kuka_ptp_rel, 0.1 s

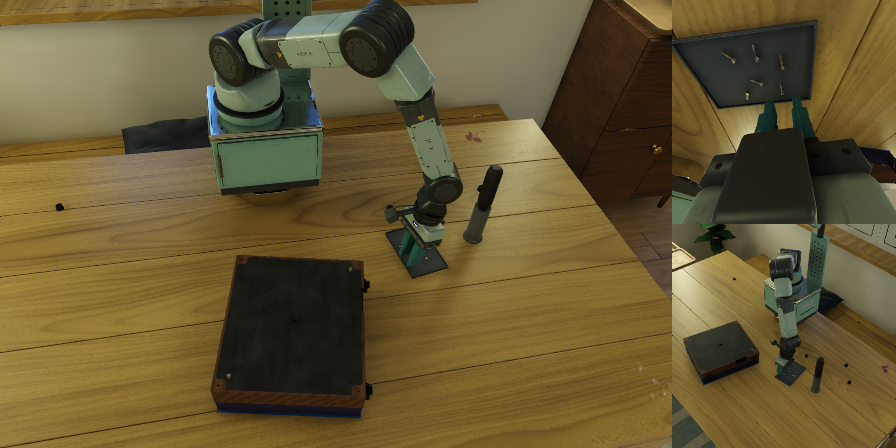R joints -38 59 13 100 -39 34 -24, 337 291 35, 4 -17 -98, 97 25 0, 24. Camera 1063 -76 973, -66 17 -73, 20 98 5

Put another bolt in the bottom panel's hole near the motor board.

PTP_REL {A1 -0.08, A2 0.26, A3 -0.10, A4 -0.12, A5 -0.07, A6 -0.15, A7 0.07}
GRIP(10.5)
